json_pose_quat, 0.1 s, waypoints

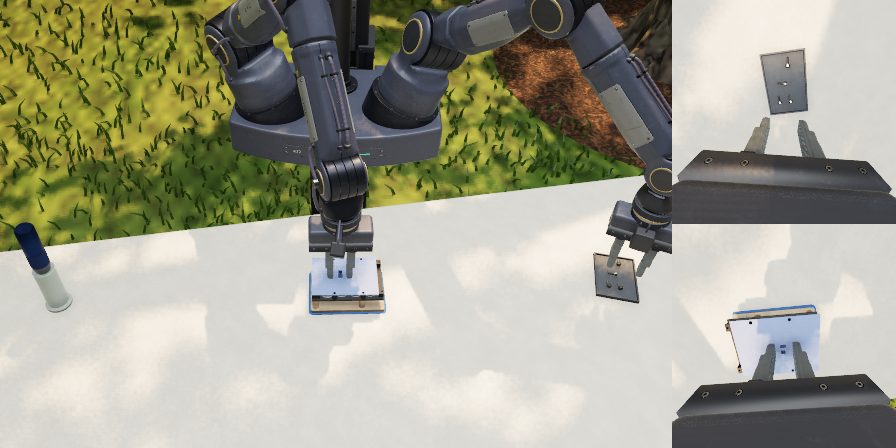R 469 28 64, 0 0 -100, 7 -100 0, 24. L 446 551 87, 0 0 -100, 40 92 0, 40. Base. Camera 1233 56 920, -72 -3 -69, -5 100 0
{"right": {"position": [0.469, 0.028, 0.064], "rotation": [0.002, 0.999, 0.037, 0.001], "gripper": 0.024}, "left": {"position": [0.446, 0.551, 0.087], "rotation": [0.002, -0.203, -0.979, 0.000], "gripper": 0.040}, "base": [0.000, 0.000, 0.000]}

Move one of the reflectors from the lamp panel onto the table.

{"right": {"position": [0.469, 0.028, 0.062], "rotation": [0.002, 0.999, 0.037, 0.002]}, "left": {"position": [0.446, 0.550, 0.087]}, "base": [0.000, -0.001, 0.000]}
